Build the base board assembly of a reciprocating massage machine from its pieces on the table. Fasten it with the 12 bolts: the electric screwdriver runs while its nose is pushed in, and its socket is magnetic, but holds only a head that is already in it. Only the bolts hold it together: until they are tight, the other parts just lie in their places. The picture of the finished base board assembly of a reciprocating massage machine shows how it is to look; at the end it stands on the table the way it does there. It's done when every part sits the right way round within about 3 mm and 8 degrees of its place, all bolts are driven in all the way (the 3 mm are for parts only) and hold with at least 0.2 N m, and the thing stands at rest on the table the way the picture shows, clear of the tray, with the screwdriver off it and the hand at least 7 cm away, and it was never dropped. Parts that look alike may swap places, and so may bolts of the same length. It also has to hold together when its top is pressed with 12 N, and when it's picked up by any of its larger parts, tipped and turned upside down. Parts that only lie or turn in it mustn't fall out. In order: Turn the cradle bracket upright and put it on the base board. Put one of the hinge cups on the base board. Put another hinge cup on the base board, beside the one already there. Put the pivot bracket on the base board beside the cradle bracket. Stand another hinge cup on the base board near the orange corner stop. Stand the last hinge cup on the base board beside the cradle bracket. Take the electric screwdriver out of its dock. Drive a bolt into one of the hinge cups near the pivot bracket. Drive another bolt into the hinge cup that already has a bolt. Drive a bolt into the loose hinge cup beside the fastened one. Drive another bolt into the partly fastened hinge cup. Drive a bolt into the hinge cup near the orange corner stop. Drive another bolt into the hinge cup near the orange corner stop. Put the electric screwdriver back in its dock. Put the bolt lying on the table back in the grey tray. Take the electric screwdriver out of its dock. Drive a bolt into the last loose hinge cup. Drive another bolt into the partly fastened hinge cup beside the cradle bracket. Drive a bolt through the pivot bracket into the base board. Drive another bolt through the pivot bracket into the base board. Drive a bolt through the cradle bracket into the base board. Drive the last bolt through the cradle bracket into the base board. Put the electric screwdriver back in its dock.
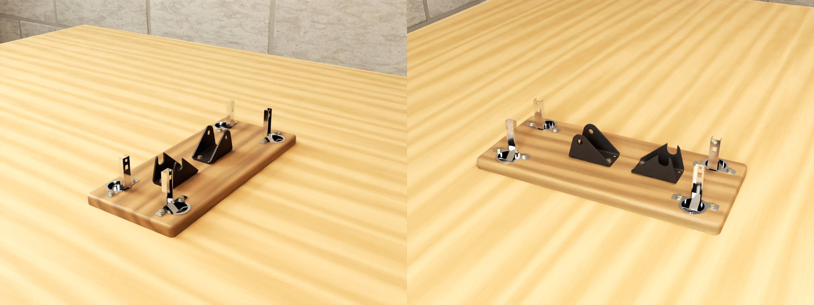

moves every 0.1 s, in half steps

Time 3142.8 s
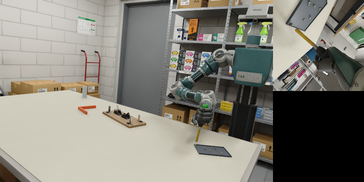C511 R571571478412510454546535419000t535564603i520537568m506536568r491532565l479530564e576558596

R524514444546492511500
R525522446549490512500
R522530449549490512500
R521536452548492510500l499509485
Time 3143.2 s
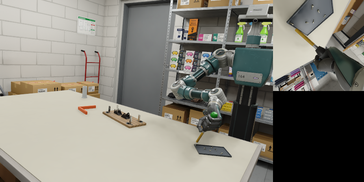C511 R575577466413518453546566440000t535564603i520538568m505536568r491532565l479530564e575554575

R522542454550492509500
R521544458550492509500
R519548462549494508500
R517550469546494506500
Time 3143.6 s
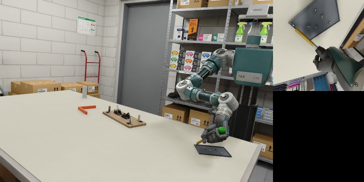C511 R578586457414526456542584467000t535564603i520538568m505536568r491532565l479530563e580550556

R514548477539494505500
R509540485529496503500
R506528493518500501500
R504514498509500501500
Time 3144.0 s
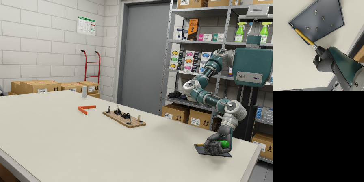C511 R581597453414533462539592492000t535564603i520538568m505536568r491532565l479530563e587549545

R504504500
hold
R503498501501500497500
hold
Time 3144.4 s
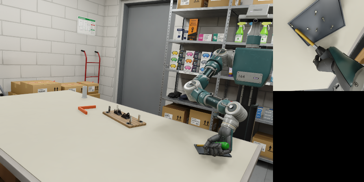C511 R581598453414534462539592494000t535564603i520538568m505536568r491532565l479530563e588549545

hold
hold
hold
hold
hold
hold
Rm499507489
hold
hold
hold
Rr500509486
Rm500507489
hold
hold
Ri501508488
Rr499509486
hold
hold
hold
hold
hold
Rr498509486l500509484
hold
hold
hold
Ri501509489
Rl499509485
hold
hold
Rr499509486
hold
hold
hold
hold
hold
hold
hold
hold
hold
hold
hold
hold
Rl500510485
hold
hold
hold
hold
hold
Rr500509486
hold
Rl499509485
hold
Rr499509486
hold
hold
hold
hold
hold
hold
Rr498509486
hold
hold
hold
hold
hold
hold
Rr499509486
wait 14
Ri500509489
hold
hold
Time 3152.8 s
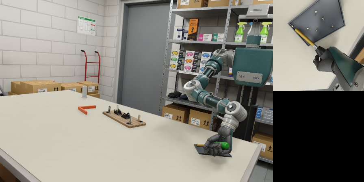C511 R581598453414534462539592494000t535564603i520538568m505536568r491532565l479530563e587549545

hold
hold
hold
hold
Ri501509489
Rr500509486
hold
hold
Rr499509486
hold
hold
Ri501508488
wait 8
Rr498509486
hold
hold
hold
hold
Rr499509486
hold
Ri501509489
hold
hold
hold
hold
hold
hold
Rm500507489
hold
Rl500510485
hold
hold
hold
hold
Rr499509486
Rl499509485
hold
hold
hold
hold
hold
hold
R503502501503498497500
R503506503504494490500
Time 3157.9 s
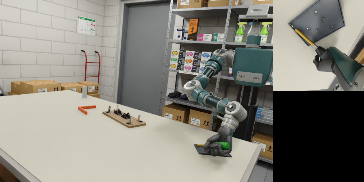C511 R581598453415535462540591495000t535564603i520538568m506536568r491532565l479530563e587549545

R504508505506492484500
R504510505507492482500
R502508506505494487500
R501502506
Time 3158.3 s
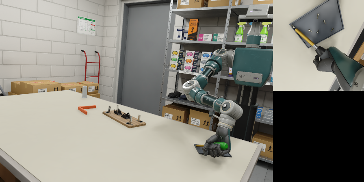C511 R581601453421545459549587500000t535564603i520538568m506536568r491532565l479530563e586548547

R501500506
R501500506
R501498508
R501498508
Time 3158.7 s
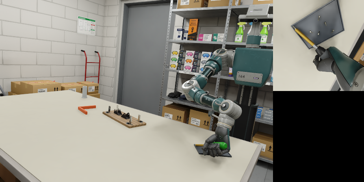C511 R581601455421546459550586501000t535564603i520538568m506536568r491532565l479530563e585549548

R504502505502496490500
R507510501508490477500
R509512501511486469500
R512510502512484467500
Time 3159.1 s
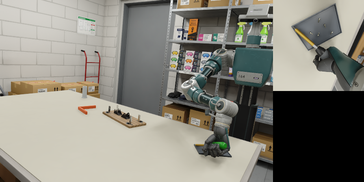C511 R583603455431559458561579509000t535564603i520538568m506536568r491532565l479530563e584548548

R507504501506490482500
R497496503495504509500
R493490505489512526500
R492488506488514533500
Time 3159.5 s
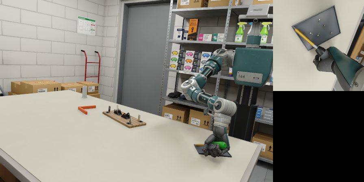C511 R582603455430557458560580507000t535564603i520538568m506536568r491532565l479530563e584548548

R493488505486514534500
R494486507486514534500
R495486509486516534500
R495486509489516535500i502508489
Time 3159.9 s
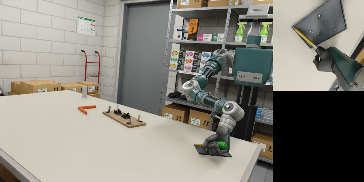C511 R580599456413533463539592493000t535564603i520538568m506536568r491532565l479530563e586549547

R500494504494506518500
R505506502502494490500
R507512501510486472500m499507490
R508514499512482467500
